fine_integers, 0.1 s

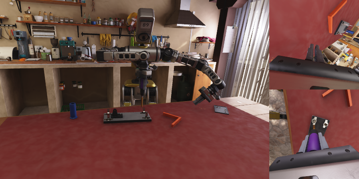R 430 -24 967, 0 0 -100, 83 56 0, 30. L 387 374 844, -6 -71 -70, 8 -70 71, 7. Base. Camera 1499 -140 1274, -96 6 -29, 5 100 3
42976,-2429,96732,14701,27727,-1,3016,38734,37372,84429,23495,665,-1067,659,0,0,0

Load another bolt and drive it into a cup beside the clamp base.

43005,-2570,94733,14519,27843,17,0,38662,42571,84299,24330,-2265,821,830,-19,3,-3
